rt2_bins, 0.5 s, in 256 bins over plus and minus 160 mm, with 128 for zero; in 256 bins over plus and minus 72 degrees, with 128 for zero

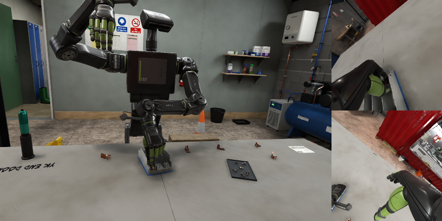R 515 -217 469, 0 0 -100, 100 0 0, 96, tips 15 -12 123, 21 106 124, 4 106 125, -13 107 122, -28 104 102. L 521 -60 37, -1 0 -100, -96 -26 1, 0, tips 15 -35 125, 16 -56 126, 6 -45 66, -10 -42 58, -22 -41 53. Base. Camera 1237 -176 441, -94 22 -25, 21 98 6

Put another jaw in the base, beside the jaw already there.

0 128 128 128 128 128 128 0 128 128 128 128 128 128 128 128 128 128 128 128 128 128 128 128 128 128 128 128 128 221 128 134 128 127 120 128 128 129 130 128 128 130 128 129 130 128 128 128
